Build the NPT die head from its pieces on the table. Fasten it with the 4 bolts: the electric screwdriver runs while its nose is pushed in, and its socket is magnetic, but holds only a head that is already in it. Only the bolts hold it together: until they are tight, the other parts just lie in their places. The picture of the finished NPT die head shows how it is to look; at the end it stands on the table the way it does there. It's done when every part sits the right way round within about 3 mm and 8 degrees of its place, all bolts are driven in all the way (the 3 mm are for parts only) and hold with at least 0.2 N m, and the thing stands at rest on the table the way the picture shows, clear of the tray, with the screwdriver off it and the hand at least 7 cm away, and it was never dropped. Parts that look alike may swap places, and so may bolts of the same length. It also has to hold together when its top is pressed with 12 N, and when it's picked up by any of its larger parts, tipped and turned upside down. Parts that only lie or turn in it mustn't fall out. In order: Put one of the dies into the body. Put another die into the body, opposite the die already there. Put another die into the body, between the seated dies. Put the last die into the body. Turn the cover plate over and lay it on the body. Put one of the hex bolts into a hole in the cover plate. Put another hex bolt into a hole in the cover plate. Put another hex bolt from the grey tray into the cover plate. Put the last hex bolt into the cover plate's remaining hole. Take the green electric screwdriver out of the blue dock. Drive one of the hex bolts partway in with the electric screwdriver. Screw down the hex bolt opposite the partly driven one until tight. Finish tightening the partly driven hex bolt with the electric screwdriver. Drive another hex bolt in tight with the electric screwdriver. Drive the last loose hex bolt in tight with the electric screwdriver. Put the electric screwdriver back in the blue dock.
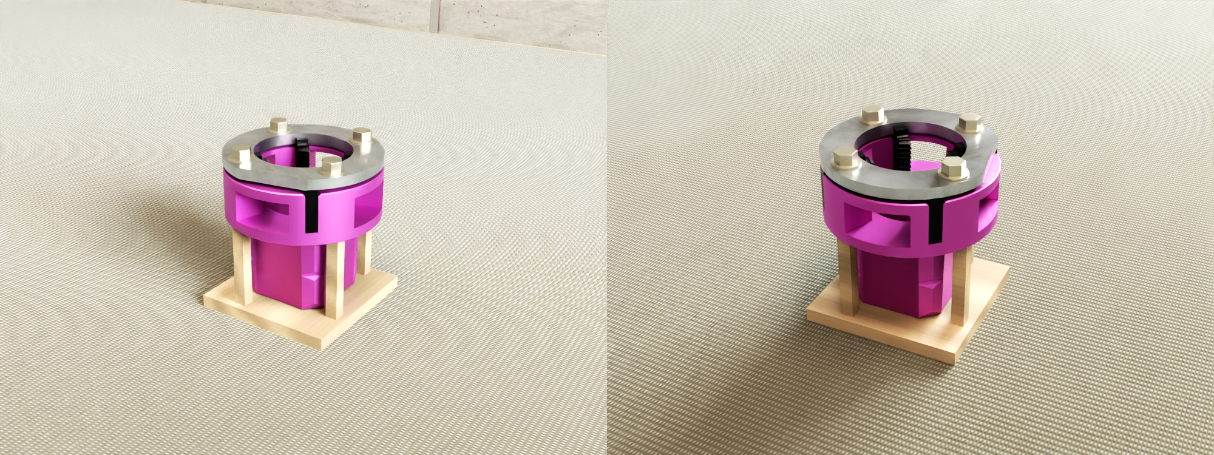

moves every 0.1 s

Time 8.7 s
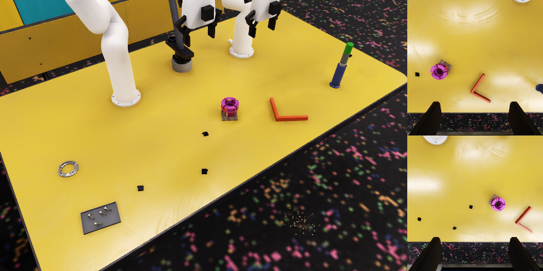C546 R494633490500600500581500558089e392586517 L551647530500600501581499558089e558585636

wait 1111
L500500500500500500460
L501501501500498500460
L503501502500496500460
L509504506500488500460
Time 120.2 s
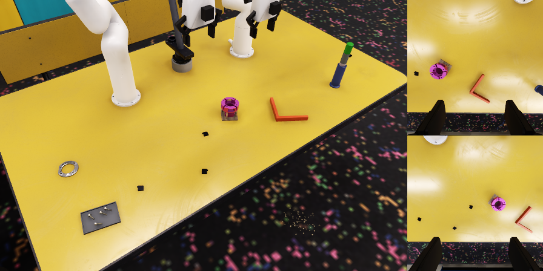C546 R494633490500600500581500558089e392586517 L552647530500600501580499560076e558585636

L516507510500478500460
L524512515500467500464
L529514518500459500500
L532515520499455500500
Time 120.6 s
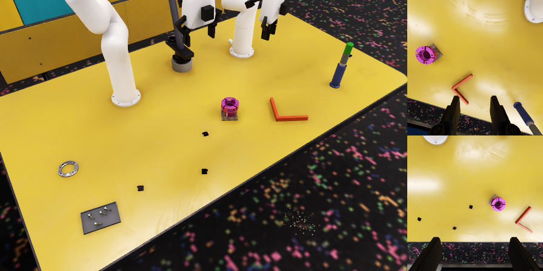C546 R494633490500600500581500558089e392586517 L561651535500600501547499588039e556587642

L533516521499453500500
L534516522500453500500
L533515522500453500500
L534514522500453499500
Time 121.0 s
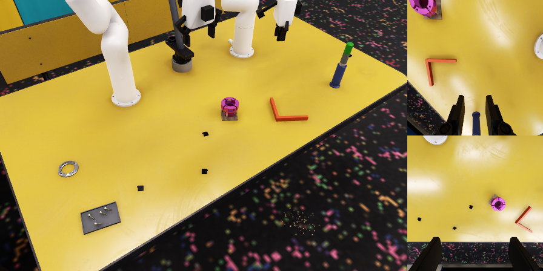C546 R494633490500600500581500558089e392586517 L574658544500600500483500599031e551589649

L533515522500453499500
L533515522500453500500
L534515522499453500500
L533515522500454500500
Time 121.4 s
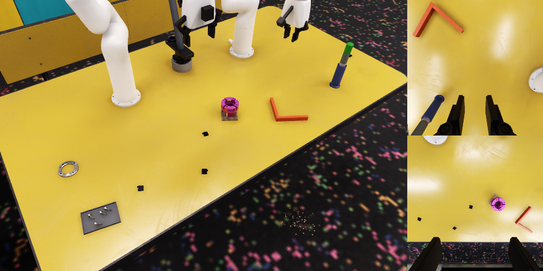C546 R494633490500600500581500558089e392586517 L588664553500600500425500566031e545589651

L533516522500453499500
L533516522500452499500
L531516522500453500500
L533516522500452500500
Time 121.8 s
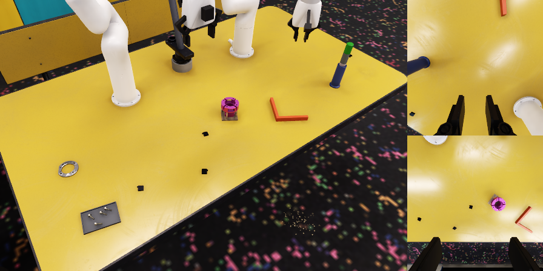C546 R494633490500600500581500558089e392586517 L601670563500600500400500504031e539588647

L533516521500454499500
L534516521500454499500
L534515521500453499500
L533515521500453499500
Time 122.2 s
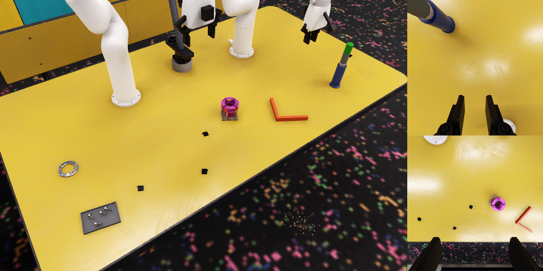C546 R494633490500600500581500558089e392586517 L615677571500600501419501442031e538586640

L533515521500453499500
L534516522499453499500
L534516522499453499500
L533515522500453499500
